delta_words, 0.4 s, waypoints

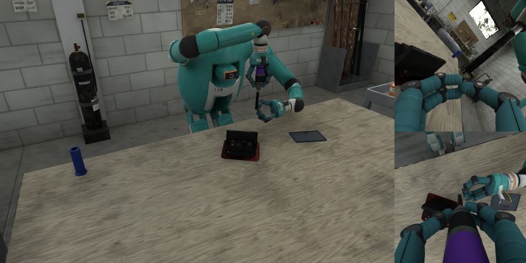R 262 395 1180, 2 100 6, 98 -3 21, 20, tips 0 -20 145, 12 15 146, -12 20 145. L 272 540 1189, -93 -3 -37, -24 -73 64, 0, tips 0 5 129, 12 -6 130, -12 -4 130. Base. Camera 664, -1 47 88, 100 3 0

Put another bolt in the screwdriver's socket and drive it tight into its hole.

R up 1 tipnear 1 close 15t500527487i500483492m500474487 L left 12 down 2 near 4t500498498i500502499m500500499 B500500500
